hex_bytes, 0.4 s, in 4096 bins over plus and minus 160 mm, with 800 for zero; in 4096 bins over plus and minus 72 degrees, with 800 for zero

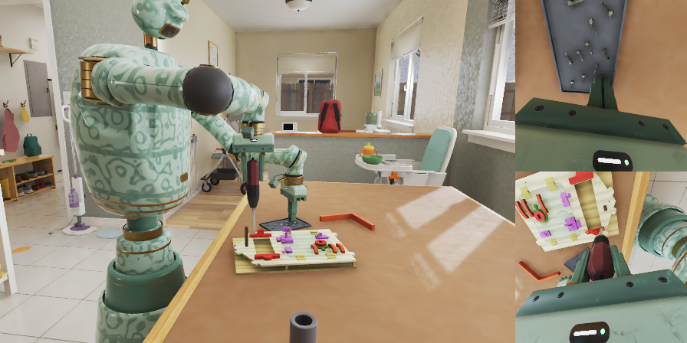R -12 206 923, 1 100 1, -99 1 -11, 34. L 122 395 1120, 0 100 0, -34 0 94, 2. Base. Camera 410, 0 20 98, 100 0 0

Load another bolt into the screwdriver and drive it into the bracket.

800800800800800800C7380180278B800800800FF5800800800
